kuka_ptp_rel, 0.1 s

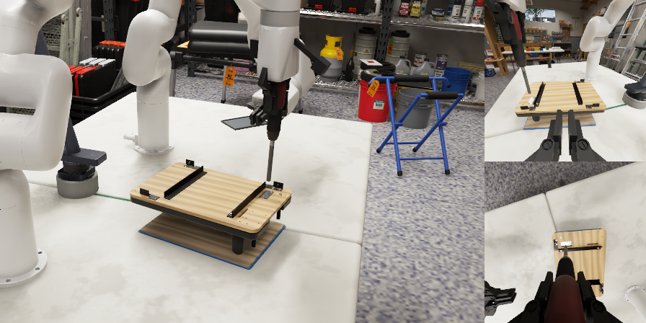R joints -80 -33 94 92 32 85 28, 495 -31 313, 3 0 -100, -28 -96 -1, 34. L joints -1 14 -11 129 64 98 -148, 419 172 203, -25 -95 -18, -97 26 0, 8. Camera 670 -1010 610, -22 89 -40, 96 26 5

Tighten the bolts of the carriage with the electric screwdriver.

R: PTP_REL {A1 -1.11, A2 0.88, A3 2.05, A4 -0.63, A5 -0.94, A6 -0.41, A7 -6.20}
R: GRIP(0.0)
L: GRIP(9.0)
